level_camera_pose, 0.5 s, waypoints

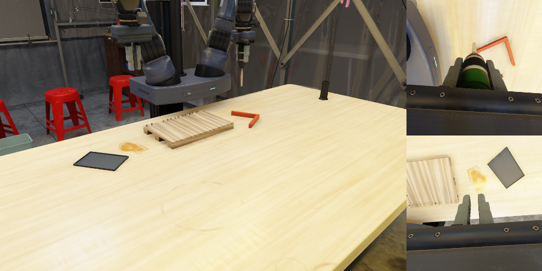R -215 176 956, -1 100 0, -78 0 -63, 12. L 175 226 1392, 1 100 1, 58 0 -82, 38. Base. Camera 477, 0 40 92, 100 0 0
R446544489499600500422500437012 L544556598501600501558500418038 B500500500

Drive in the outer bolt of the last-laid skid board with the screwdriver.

L533556593500600501563500423028
